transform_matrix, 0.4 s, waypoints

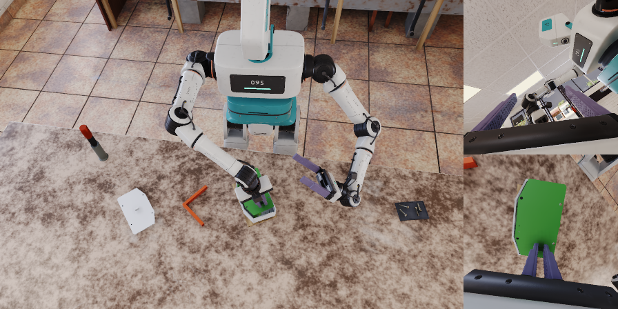R 485 40 860, -9 20 -98, -41 89 22, 13. L 420 174 1037, -12 -78 61, -90 -18 -40, 128. Base. Camera 1091 85 2176, -53 -12 -84, -11 99 -7
right matrix: -0.909 -0.407 -0.092 0.485 -0.417 0.887 0.199 0.040 0.001 0.219 -0.976 0.860; gripper: 0.013
left matrix: -0.417 -0.902 -0.116 0.420 0.599 -0.176 -0.781 0.174 0.684 -0.395 0.613 1.037; gripper: 0.128
base: 0.000 0.000 0.000

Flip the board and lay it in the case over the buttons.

right matrix: -0.909 -0.407 -0.094 0.486 -0.417 0.887 0.199 0.041 0.003 0.220 -0.976 0.846; gripper: 0.000
left matrix: -0.417 -0.902 -0.116 0.420 0.599 -0.177 -0.781 0.174 0.684 -0.395 0.614 1.037
